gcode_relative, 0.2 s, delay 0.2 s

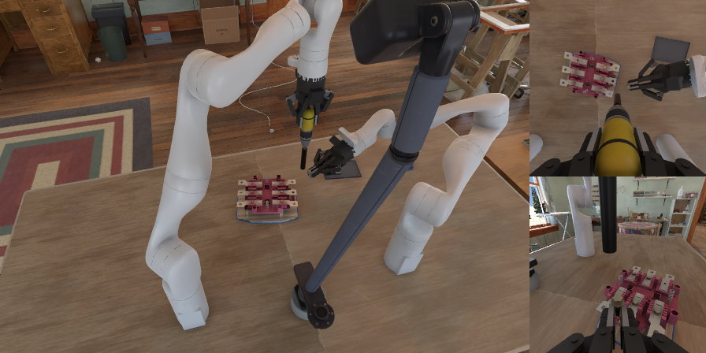R 375 -145 153, -24 92 -29, 97 26 1, 5. L 351 -91 402, 1 0 -100, 0 -100 0, 36. Camera -408 223 989, 68 -17 -71, -25 -97 -1

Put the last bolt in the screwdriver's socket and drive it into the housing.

T1 G91 G1 X-1.4 Y2.6 Z0.2 A0.0 B0.0 C0.0 S0.0
T2 G91 G1 X-0.5 Y-0.5 Z-4.1 A0.0 B0.0 C0.0 S0.0
